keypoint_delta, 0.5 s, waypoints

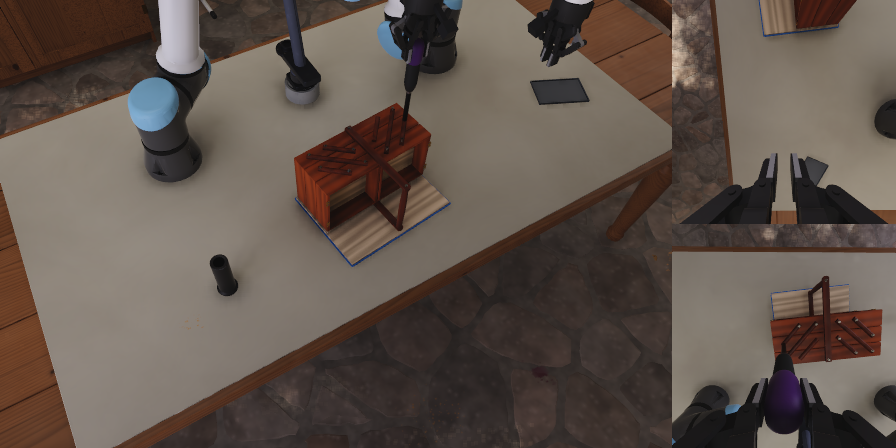R 166 732 918, 0 100 -1, -87 0 -50, 34. L 480 796 980, 0 100 1, -49 0 87, 14. Camera 1119, 0 83 55, 100 0 0

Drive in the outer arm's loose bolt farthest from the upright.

R500505499492500497509500507 L500500500
